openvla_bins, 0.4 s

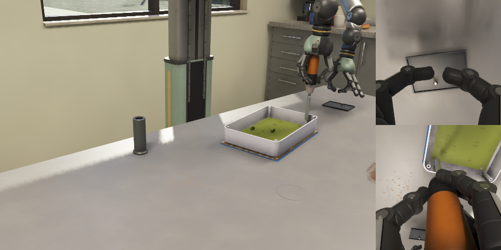R 426 -159 1317, -5 92 38, -93 -18 32, 29, tips 0 -19 144, 23 6 146, 0 28 145, -23 6 146. L 628 -139 1632, -20 96 18, -57 -26 78, 9, tips 0 14 129, 23 -102 129, 0 -13 131, -23 -101 131. Base. Camera 514, 1 -94 -35

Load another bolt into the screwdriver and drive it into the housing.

128 128 128 128 128 128 30 128 128 128 128 128 128 128 128 128 128 128 128 149 129 140 159 62 86 19 128 128 128 128 128 128 128 128 128 128 128 128 128 128 128
